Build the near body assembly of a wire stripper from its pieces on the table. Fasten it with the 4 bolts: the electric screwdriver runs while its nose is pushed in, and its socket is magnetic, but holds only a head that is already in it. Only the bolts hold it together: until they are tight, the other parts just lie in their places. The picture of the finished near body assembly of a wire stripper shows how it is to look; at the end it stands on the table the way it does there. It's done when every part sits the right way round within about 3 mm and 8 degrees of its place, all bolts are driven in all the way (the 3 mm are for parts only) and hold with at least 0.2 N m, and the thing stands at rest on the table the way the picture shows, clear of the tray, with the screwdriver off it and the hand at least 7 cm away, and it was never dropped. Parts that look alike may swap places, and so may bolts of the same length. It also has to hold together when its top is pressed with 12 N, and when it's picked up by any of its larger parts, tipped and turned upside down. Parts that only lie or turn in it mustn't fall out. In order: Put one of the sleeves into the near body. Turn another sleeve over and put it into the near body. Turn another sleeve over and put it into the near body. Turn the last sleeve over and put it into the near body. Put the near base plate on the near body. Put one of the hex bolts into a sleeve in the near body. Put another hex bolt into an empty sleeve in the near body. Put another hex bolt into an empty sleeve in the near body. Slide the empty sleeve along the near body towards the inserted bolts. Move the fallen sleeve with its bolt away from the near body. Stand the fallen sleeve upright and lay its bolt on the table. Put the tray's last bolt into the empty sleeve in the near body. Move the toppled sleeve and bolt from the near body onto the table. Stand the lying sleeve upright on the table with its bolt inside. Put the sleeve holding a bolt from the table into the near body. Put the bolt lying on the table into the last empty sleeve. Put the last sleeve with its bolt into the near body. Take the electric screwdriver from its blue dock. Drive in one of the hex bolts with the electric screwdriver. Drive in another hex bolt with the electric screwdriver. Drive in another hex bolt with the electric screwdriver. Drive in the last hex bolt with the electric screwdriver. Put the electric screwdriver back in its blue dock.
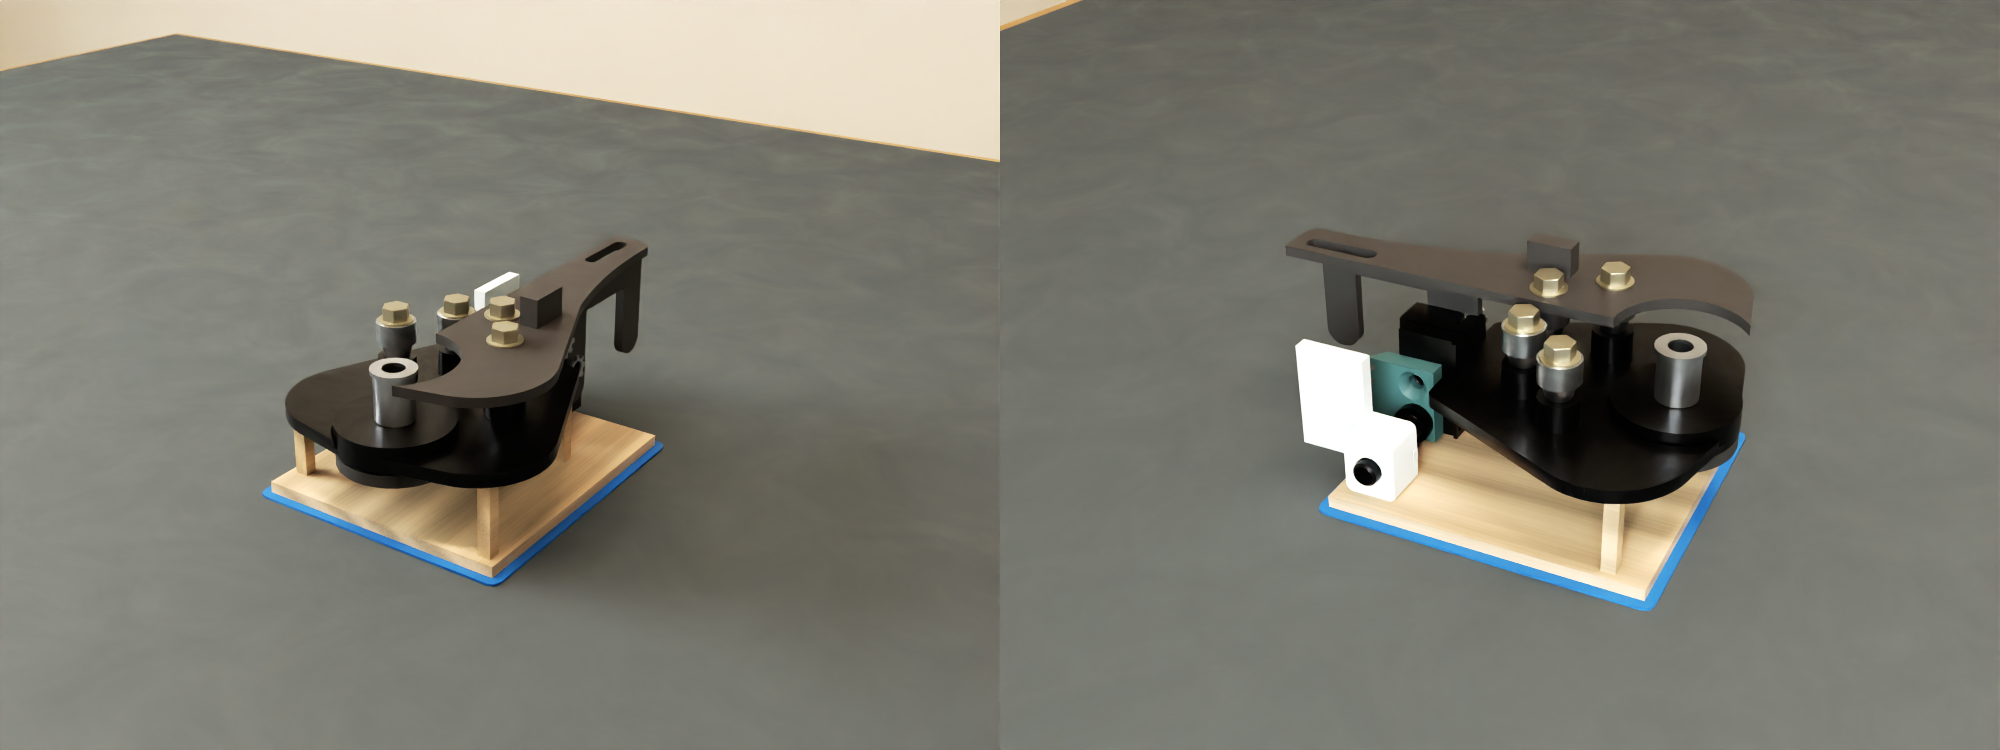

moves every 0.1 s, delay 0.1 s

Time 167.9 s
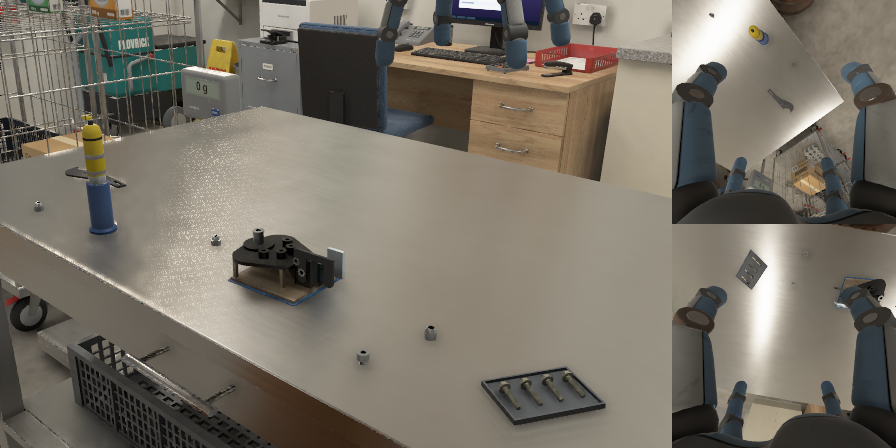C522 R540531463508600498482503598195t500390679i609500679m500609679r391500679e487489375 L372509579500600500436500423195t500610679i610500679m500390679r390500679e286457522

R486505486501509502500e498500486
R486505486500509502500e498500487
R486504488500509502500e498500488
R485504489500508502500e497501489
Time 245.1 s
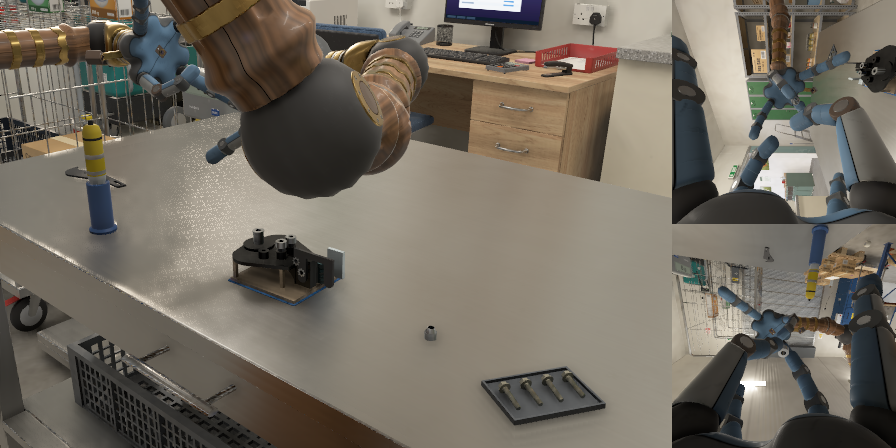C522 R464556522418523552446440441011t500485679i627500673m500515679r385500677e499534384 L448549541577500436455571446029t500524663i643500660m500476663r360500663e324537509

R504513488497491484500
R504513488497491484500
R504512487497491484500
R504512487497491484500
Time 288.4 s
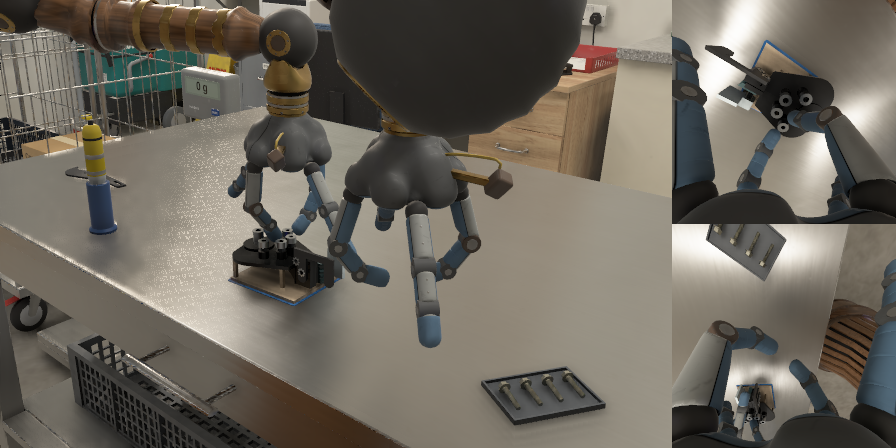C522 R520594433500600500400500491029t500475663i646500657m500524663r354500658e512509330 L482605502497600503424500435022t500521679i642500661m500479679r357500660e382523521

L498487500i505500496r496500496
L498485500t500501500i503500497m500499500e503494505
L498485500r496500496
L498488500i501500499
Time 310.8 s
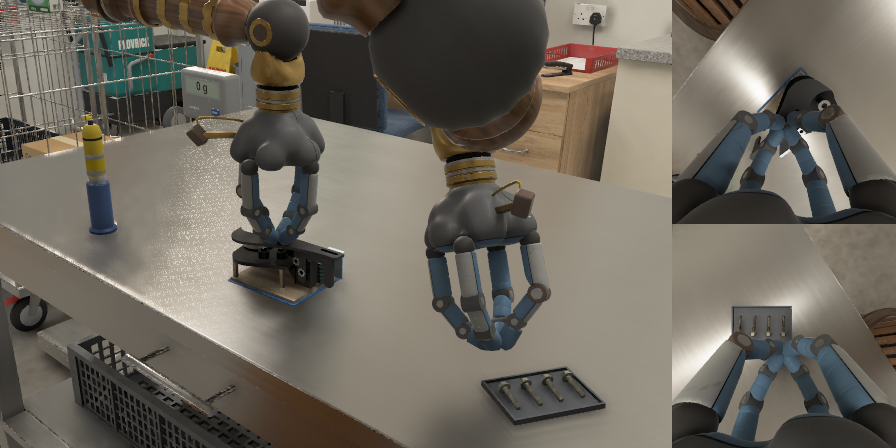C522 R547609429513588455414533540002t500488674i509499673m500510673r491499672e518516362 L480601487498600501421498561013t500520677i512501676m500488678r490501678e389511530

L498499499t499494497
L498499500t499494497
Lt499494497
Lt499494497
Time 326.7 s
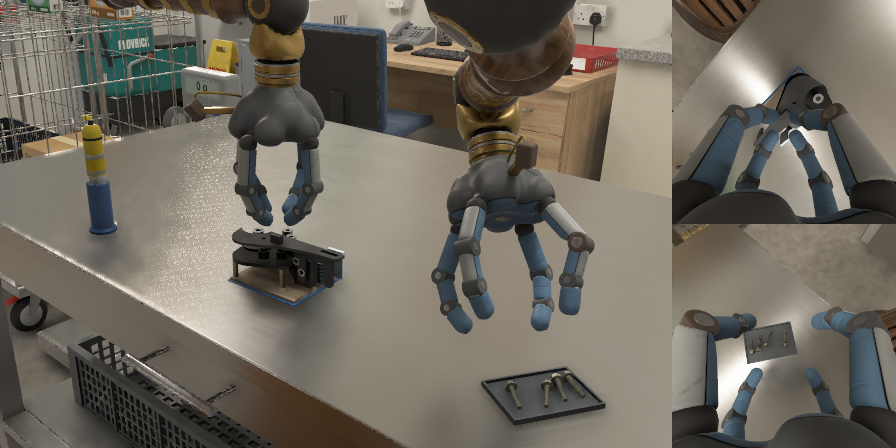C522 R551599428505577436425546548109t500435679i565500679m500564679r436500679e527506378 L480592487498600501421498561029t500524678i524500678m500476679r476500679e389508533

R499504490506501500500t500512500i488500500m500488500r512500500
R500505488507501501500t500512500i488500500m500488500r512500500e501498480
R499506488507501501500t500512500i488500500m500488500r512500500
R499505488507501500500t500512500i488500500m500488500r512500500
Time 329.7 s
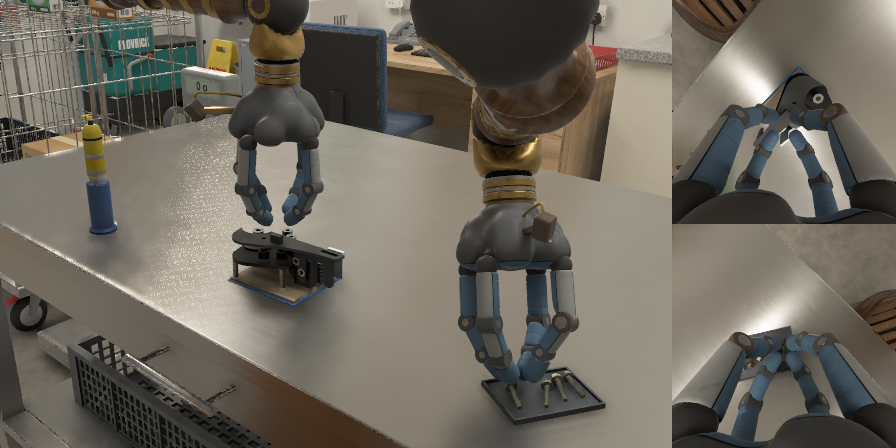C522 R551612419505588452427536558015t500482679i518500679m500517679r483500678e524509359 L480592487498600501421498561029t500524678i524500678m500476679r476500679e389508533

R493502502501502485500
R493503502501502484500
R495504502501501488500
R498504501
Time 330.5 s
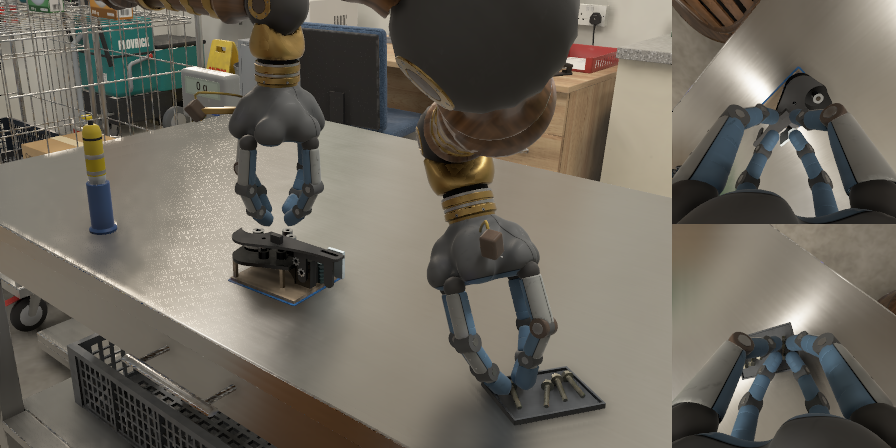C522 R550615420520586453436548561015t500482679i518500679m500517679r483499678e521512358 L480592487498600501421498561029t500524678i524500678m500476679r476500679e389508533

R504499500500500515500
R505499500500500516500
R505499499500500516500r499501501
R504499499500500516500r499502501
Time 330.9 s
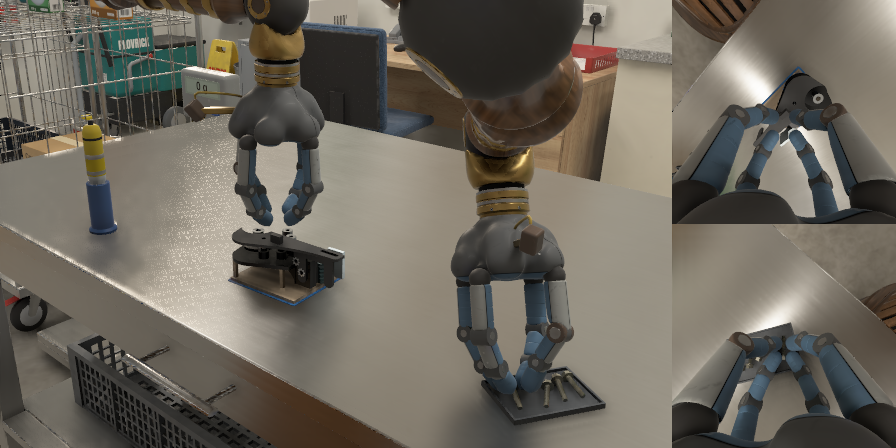C522 R552616420500588452427532560015t500482679i518500679m501517679r483499679e523511362 L480592487498600501421498561029t500524678i524500678m500476679r476500679e389508533

R504499499500500515500m499501500
R504499499501500515500
R503499499501500511500m498501500
R501499499500500505500
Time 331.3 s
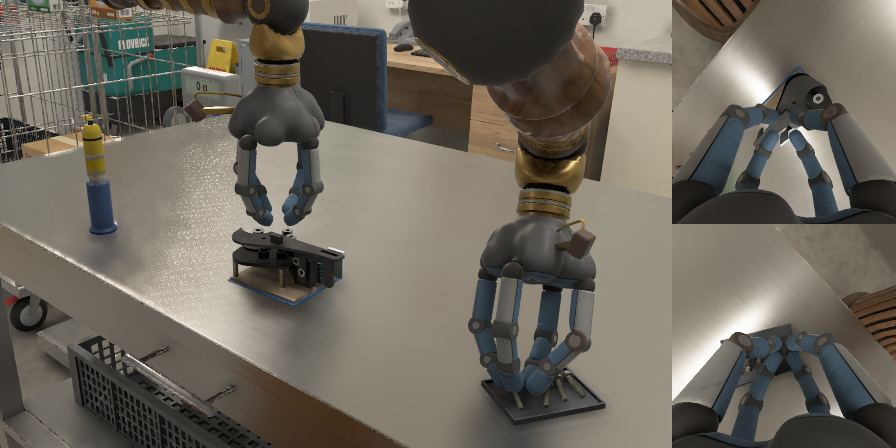C522 R553616419481586453422516560016t500482679i518500679m501518679r482500679e524510368 L480592487498600501421498561029t500524678i524500678m500476679r476500679e389508533

R499498500
R498497500
R498495500m499499501
R499493500t500499500m499500501r499501500
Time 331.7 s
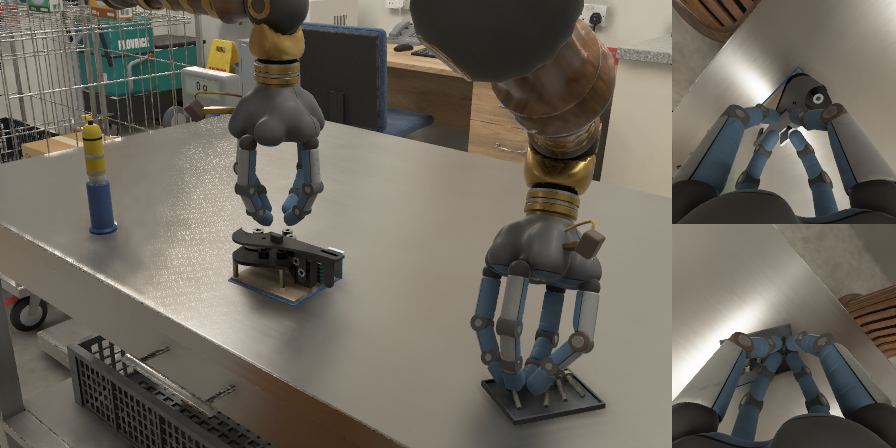C522 R553615420480586452422515560017t500482679i518500679m499519679r482501679e525510368 L480592487498600501421498561029t500524678i524500678m500476679r476500679e389508533

R499494501498500497500t500498500i502500500m500501500r498500499
R497497503494501493500t500499500i501500500m501500499r500499499e504497513
R495498504491501490500t500497500i503500500m501503499r497499500
R495498505490500489500t500499500i501500500m501501500r499499500
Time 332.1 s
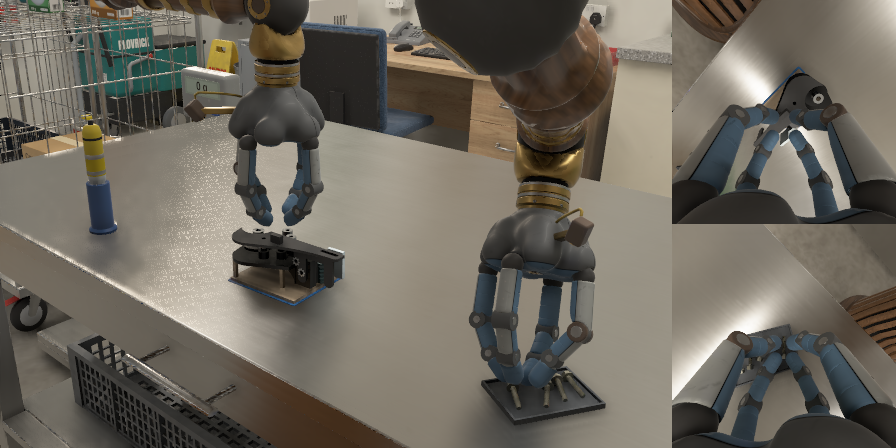C522 R553613420488583446424527559019t500481679i519500679m500519679r481500679e526509371 L480592487498600501421498561029t500524678i524500678m500476679r476500679e389508533

R495499505490500489500t500496500i504500500m500504500r496500500
R495499504491500490500
R496499502493500492500m500503500
hold
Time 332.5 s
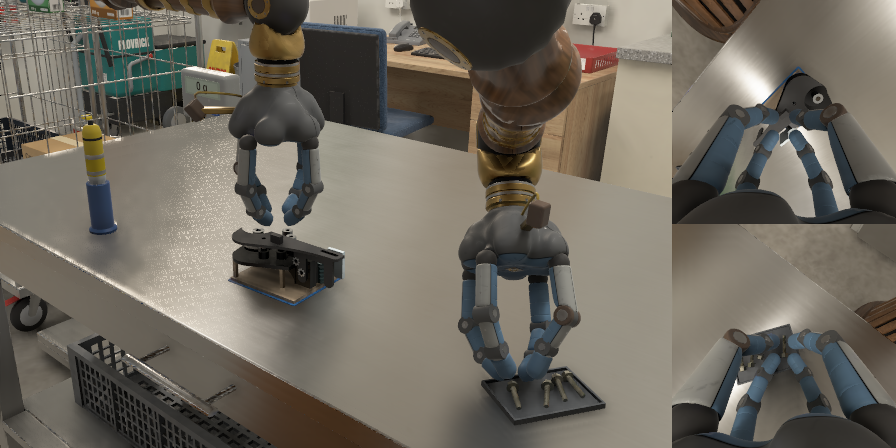C522 R552613422499577436430545555026t500477679i523500679m500522679r477500678e525509378 L480592487498600501421498561029t500524678i524500678m500476679r476500679e389508533

hold
hold
hold
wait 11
R498502500
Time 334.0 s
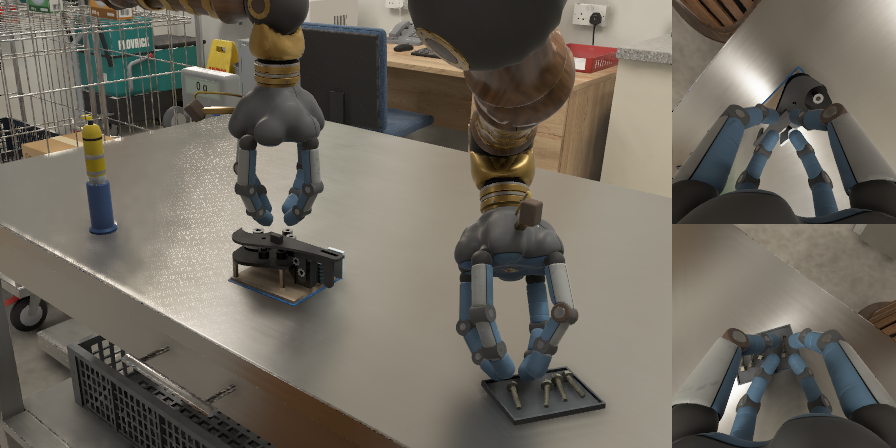C522 R552613422500577436430546555027t500477679i523500679m500523679r477500679e525510379 L480592487498600501421498561029t500524678i524500678m500476679r476500679e389508533

R497506499500499500500
R497507498
R498504499t500502500i498500500m500498500r502500500
R499502500500500500500t500505500i495500500m500495500r504500500
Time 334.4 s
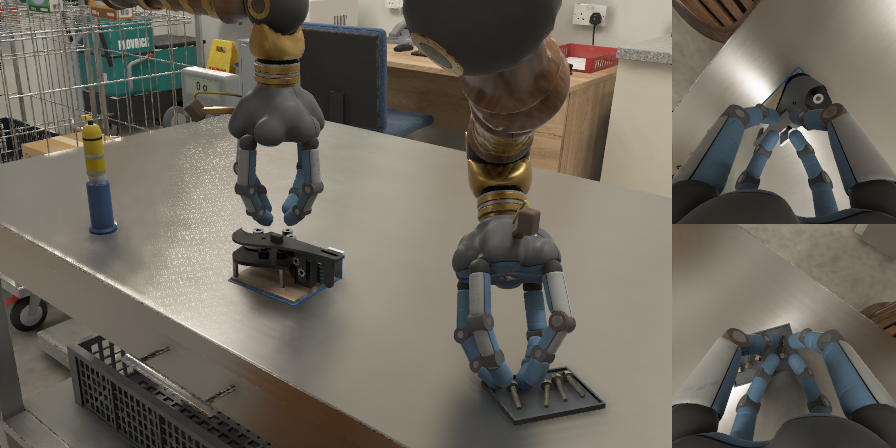C522 R551616421500576435429546554026t500477679i523500679m500522678r477500679e524511379 L480592487498600501421498561029t500524678i524500678m500476679r476500679e389508533

R499502500r504500500
R499502499t500505500i495500500m499496500r505500500
R499502499t500505500i494500500m499499500r504500500
R499502499t500505500m499501501r498501501
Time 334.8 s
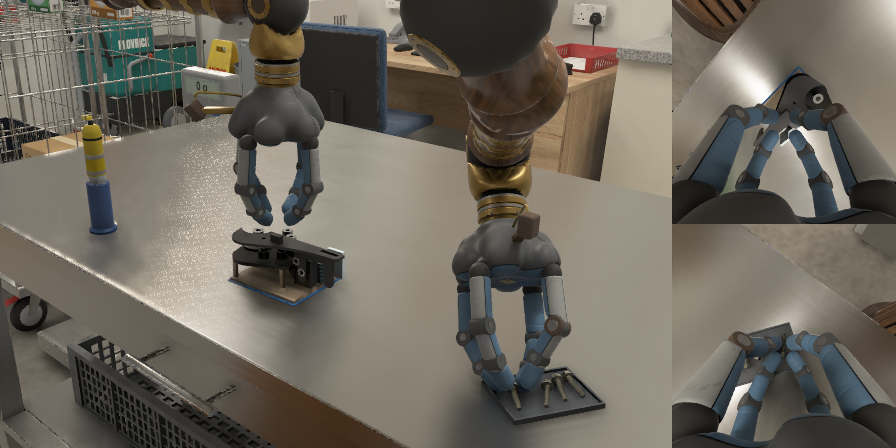C522 R552617422500576436429546554014t500483679i517500679m502517678r483499679e524511380 L480592487498600501421498561029t500524678i524500678m500476679r476500679e389508533

Rt500505500i494500500m498502501
Rt500505500i494500500
Rt500505500i494500500r497502501
Rt500505500i493500499
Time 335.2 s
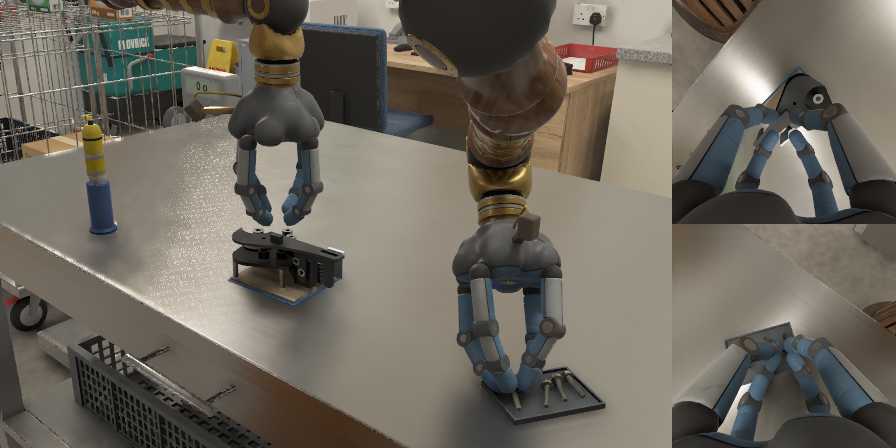C522 R552617422500577436429545554008t500489680i512500680m502517678r483498678e524511380 L480592487498600501421498561029t500524678i524500678m500476679r476500679e389508533

Rt500502499i496500498m498500500r500502500
Rt500503497i494499496m498497499r502502499
R499500499
R499498499m498498499
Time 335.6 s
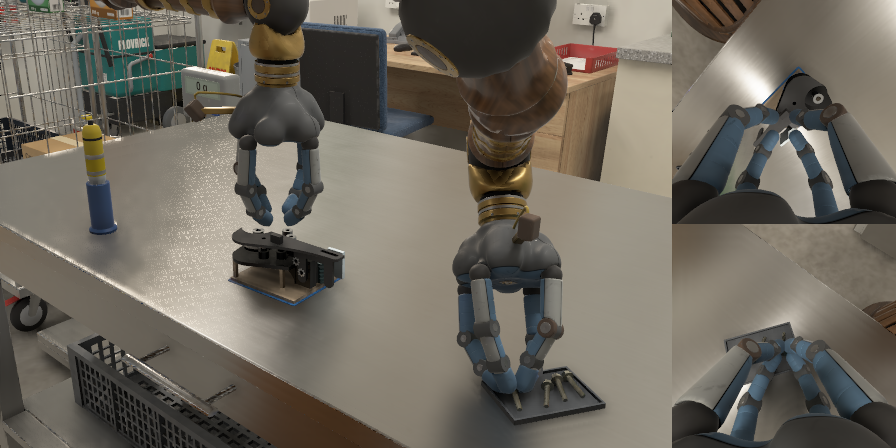C522 R552617421500577436429545554006t500490679i511501680m502516678r483498677e524511380 L480592487498600501421498561029t500524678i524500678m500476679r476500679e389508533

R499495499t500502499
R499493499
R499492499
R499491500
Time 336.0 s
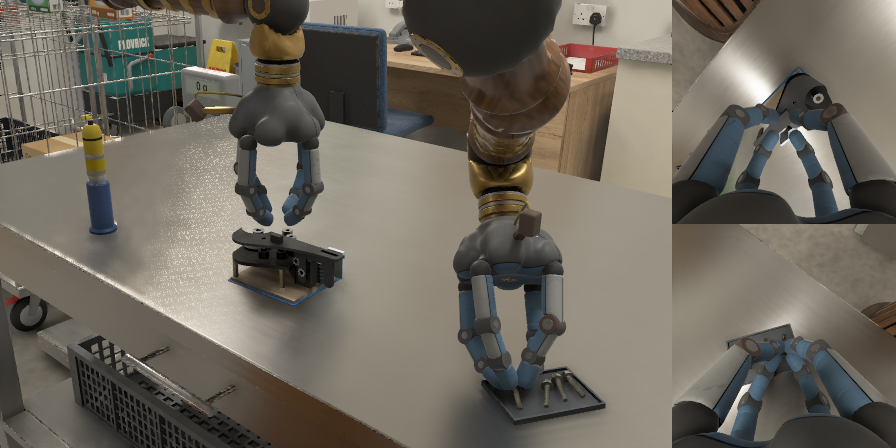C522 R552615421500576436429546554007t500490679i511501680m502517678r483499678e525510379 L480592487498600501421498561029t500524678i524500678m500476679r476500679e389508533

R499491500
R499490500
R498491500
R498494500
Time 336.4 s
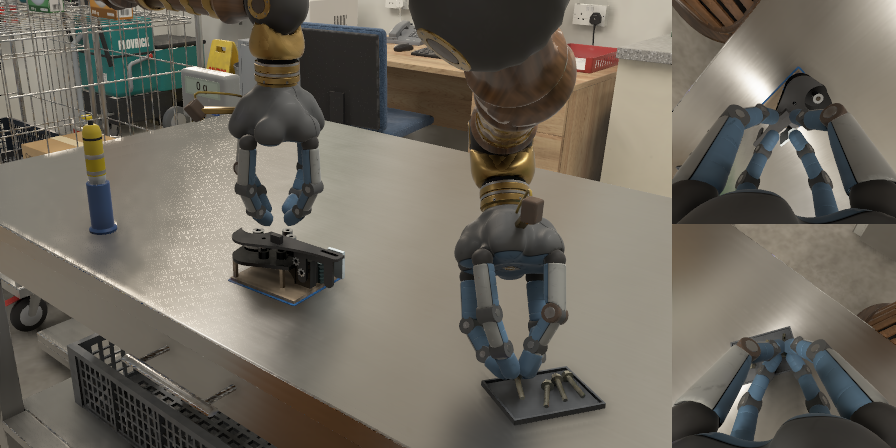C522 R552611421500577436429546554007t500490679i511501680m502517678r483499678e525509377 L480592487498600501421498561029t500524678i524500678m500476679r476500679e389508533

hold
hold
hold
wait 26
B500499501
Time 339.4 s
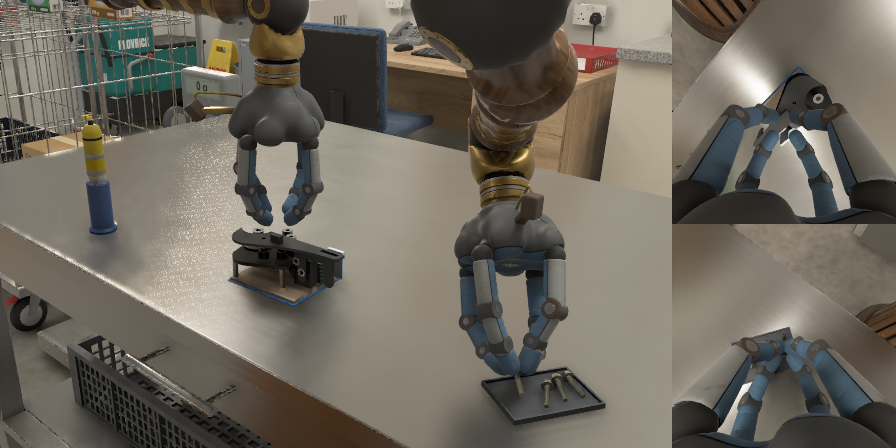C522 R552611421500576435429546554007t500490679i511501680m502517678r483499678e526509377 L480592487498600501421498561029t500524678i524500678m500476679r476500679e389508533

R498498498 B500498503
R498499497500501500500 B499497504
R497499497 B499497505
R496499496500502500500 B499495506
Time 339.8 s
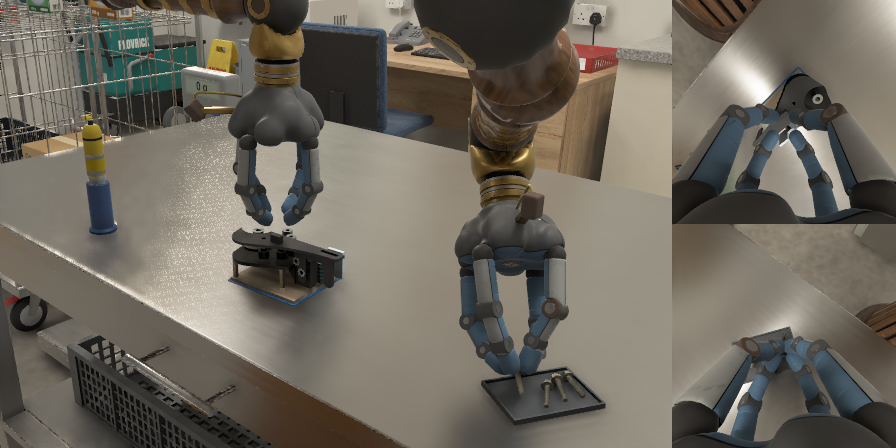C522 R552611421500576436429546554007t500490679i511501680m502517678r483499678e526509377 L480592488498600501420498560029t500524678i524500678m500476679r476500679e388508532

R496498496 B498494508
R496499495500502500500 B498493509
R495499494500502500500 B498493510
R495499494500502500500 B498492511
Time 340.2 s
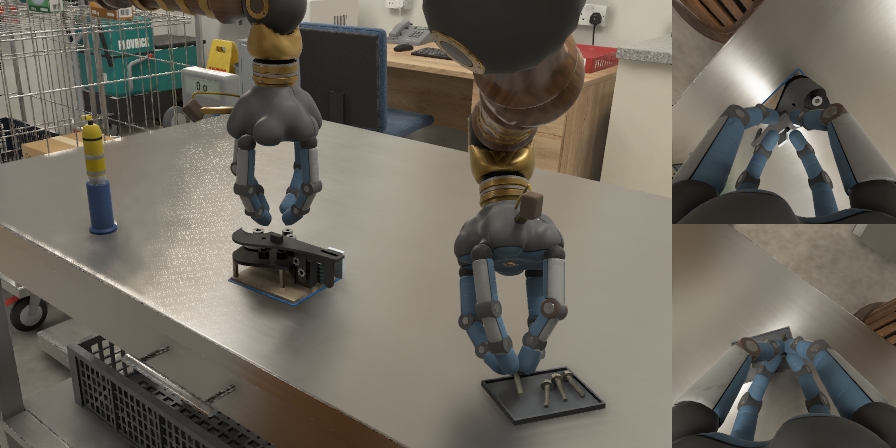C522 R552611421500576436429545554007t500490679i511501680m502517678r483499678e528510376 L479592488498600501418498558029t500524678i524500678m500476679r476500679e386508530

R495499493500502500500e500498498 B497491513
R495498492500503500500 B497489514
R495498492500503500500 B497489515
R494499491500503500500 B497488516
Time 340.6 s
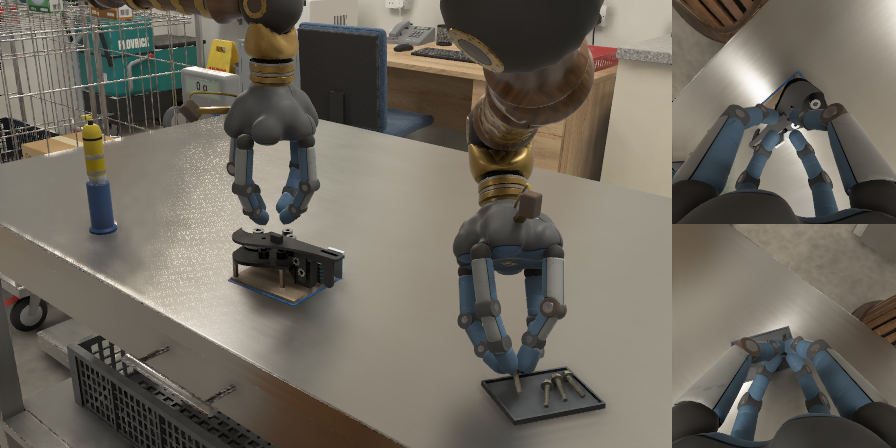C522 R551611422500577436429545554007t500490679i511501680m502517678r483499678e532510376 L478592488498600501416498554029t500524678i524500678m500476679r476500679e383508526

R494499491500503500500 B497487516
R494499491500504500500 B497487517
R494499490500504500500 B497487518
R493499490500504500500 B496486519
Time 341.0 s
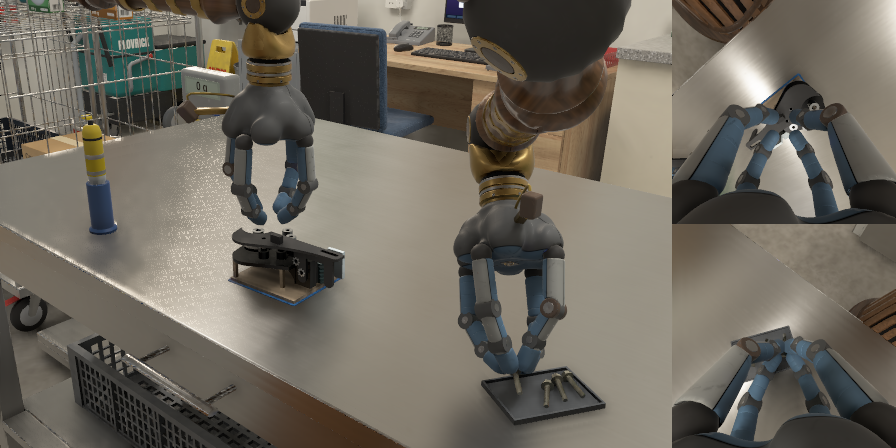C522 R552611422500577436429545554007t500490679i511501680m502517678r483499678e535511374 L477592489498600501413498550029t500524678i524500678m500476679r476500679e380508522

R492499490500504500500 B496485520
R492499488499504500500 B496485521
R492499488499504500500 B496484521
R492499489500504500500 B496484521
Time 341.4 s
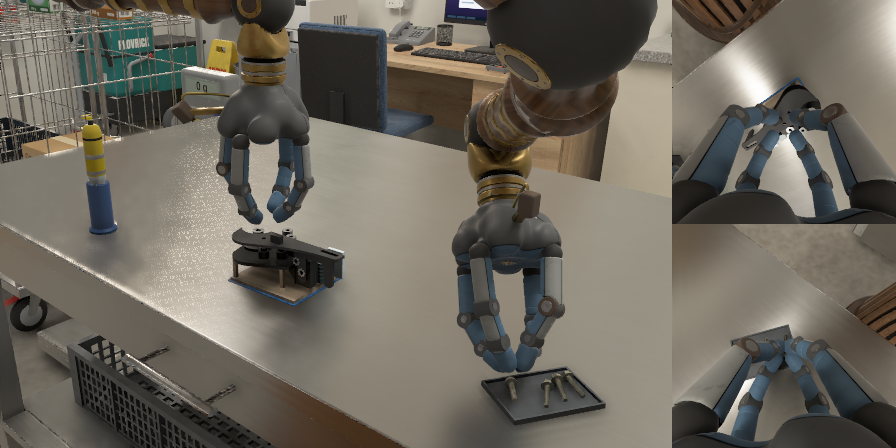C522 R551611422500576435429546554006t500490679i511501680m500516678r484500677e540512374 L475592489498600501410498544029t500524678i524500678m500476679r476500679e377508516

R492499489500504500500 B496484522
R493499488500504500500 B496484522
R492498488500504500500 B496483522
R492498488500504500500 B496483522
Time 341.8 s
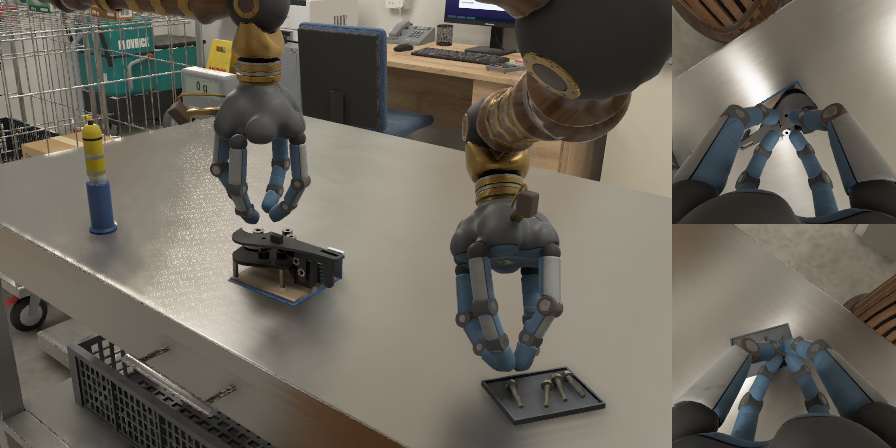C522 R551611423501577436429545553006t500490679i511501680m500516678r484500677e545514373 L473592490498600500408498538029t500524678i524500678m500476679r476500679e373508510

R492499488500505500500 B495484522
R493499488499505500500 B495484522
R492499488499504500500 B496484522
R492499489500504500500 B496484522
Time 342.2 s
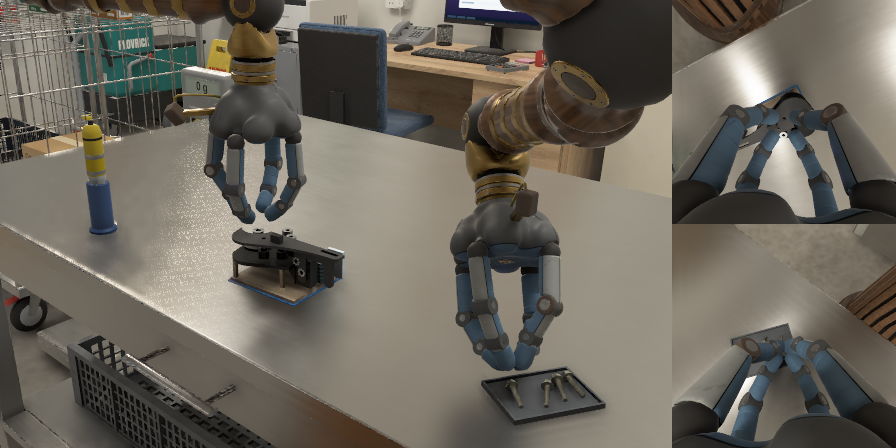C522 R551611423501576436429546553006t500490679i511501680m500516678r484500677e550515373 L471592490498600500405498532029t500524678i524500678m500476679r476500679e370508503

R493500489500504500500 B496484521
R493499488500504500500 B496484520
R493499488500504500500 B496485520
R493499489500504500500e500501493 B496486520
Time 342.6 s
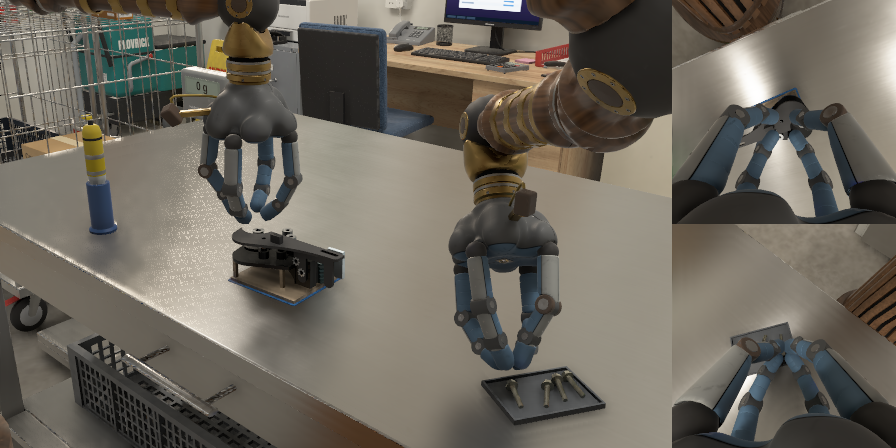C522 R551611424501577436428546553006t500490679i511501680m500516678r484500677e554517372 L470592490498600500403498526029t500524678i524500678m500476679r476500679e368508497

R493499490500504500500 B496486519
R493498490500503500500 B497486518
R494499490499503500500 B497487518
R495499491499504500500 B497488517
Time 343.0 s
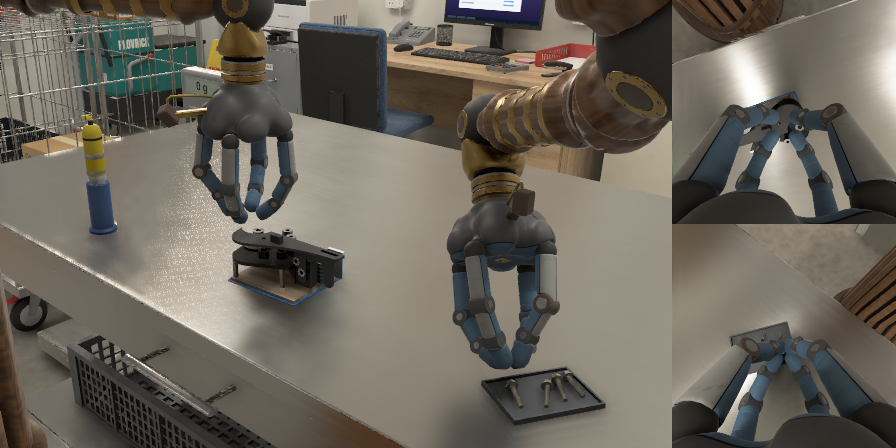C522 R550611424502577436428546552006t500490679i511501680m500516678r484500677e559517373 L468592490498600500402498520029t500524678i524500678m500476679r476500679e366508491

R494499492500504500500 B497488515
R494499492500503500500 B497489514
R495499492500502500500 B497490514
R496499492500502500500 B497491513
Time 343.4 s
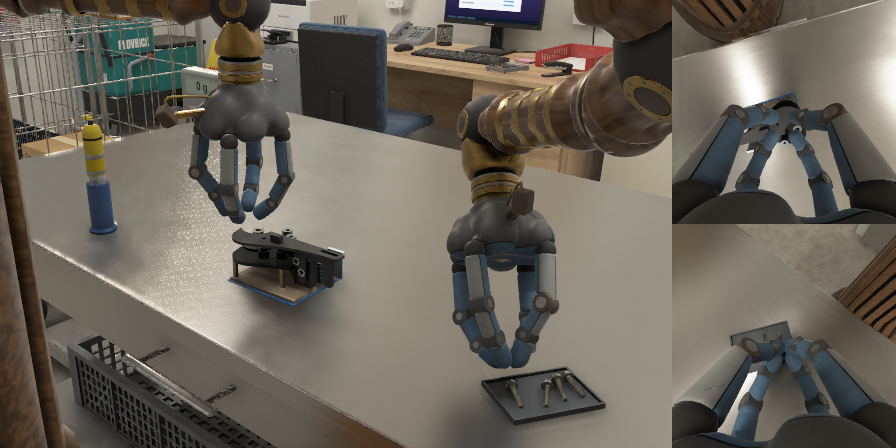C522 R550611424502577436428546553006t500490679i511501680m500516678r484500677e562518374 L467592490498600500401498516029t500524678i524500678m500476679r476500679e365508486

R496499493500502500500 B498492511
R496499495500502500500 B498493510
R496499495500502500500 B498493509
R496499495 B498494507
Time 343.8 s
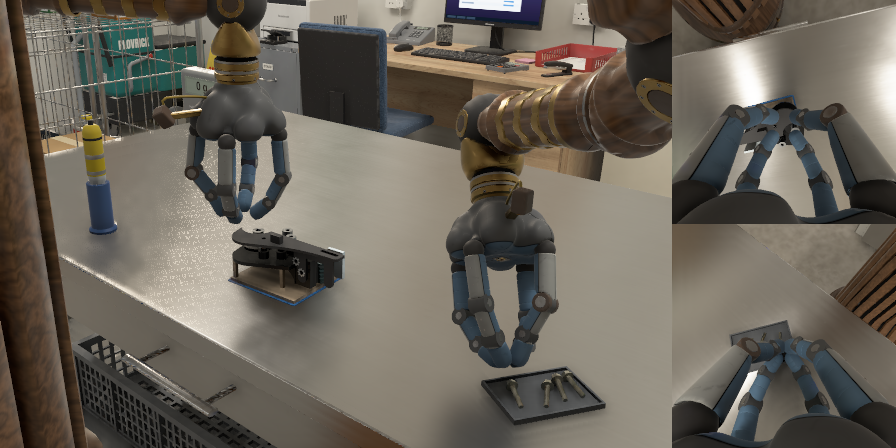C522 R550611425502577436428546553006t500490679i511501680m500516678r484500677e565519374 L466592490498600500401498512029t500524678i524500678m500476679r476500679e364508483

R497499496500501500500 B499495506
R498499497 B499497505
R498499498500501500500 B499498503
B500498502
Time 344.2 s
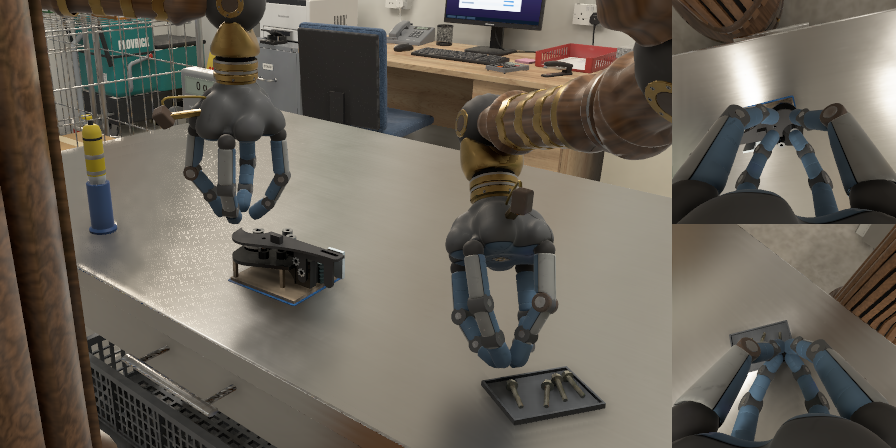C522 R550611425502577436428546552006t500490679i511501680m500516678r484500677e566519374 L466592490498600500401498511029t500524678i524500678m500476679r476500679e364508482

hold
hold
hold
hold
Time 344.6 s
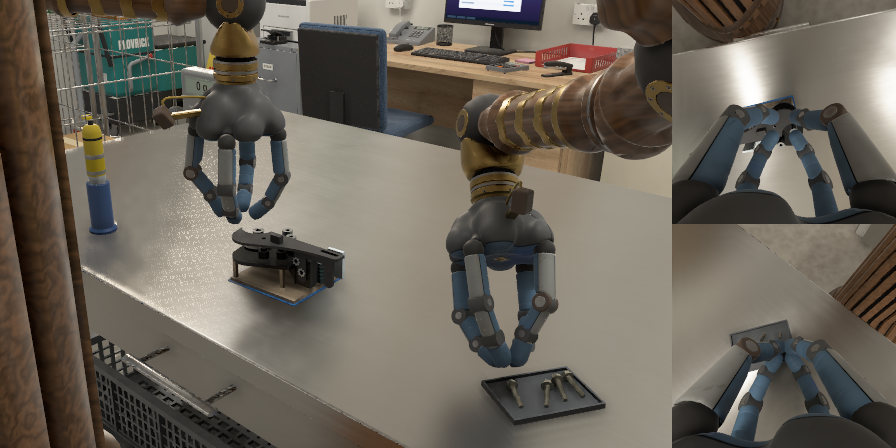C522 R550611425502577436428546552006t500490679i511501680m500516678r484500677e566519374 L466592490498600500401498511029t500524678i524500678m500476679r476500679e364508482

hold
hold
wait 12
R499495500e503496504 L498498501
R497487501e511488507 L496496503500499500500
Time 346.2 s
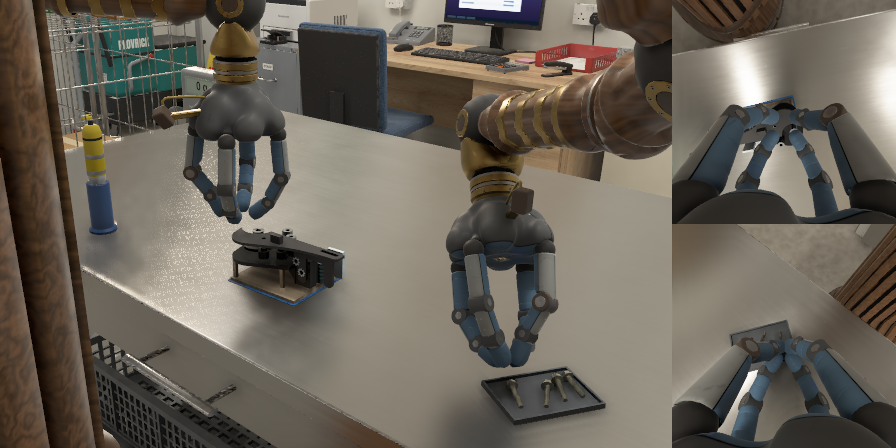C522 R550611425502577436428546552006t500490679i511501680m500516678r484500677e567518374 L466592490498600500401498511029t500524678i524500678m500476679r476500679e364508482

R494481504502498501500e517482509 L492495508500498500500
R491481507505493504500e519478509 L488496514500498499500
R487484510507488506500e519476510 L484497520500497499500
R485487513508487507500e518476514 L482497523500497500500
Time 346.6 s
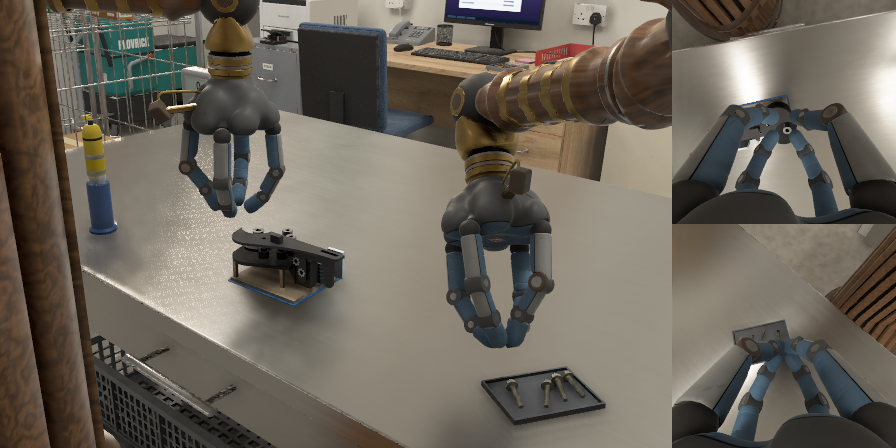C522 R548604428504580440423541549006t500490679i511501680m500516678r484500677e575509377 L462591495498600500400498508029t500524678i524500678m500476679r476500679e360507482

R484490515508486507500e514480513 L482496525500497500500
R484491515509486507500 L483496526500497500500
R483491514509486508500 L483496527500496500500t500499499i499500499m500502499r502500499
R483490513509487507500 L483495526501496499500t500496498i494500497m500506497r507500497
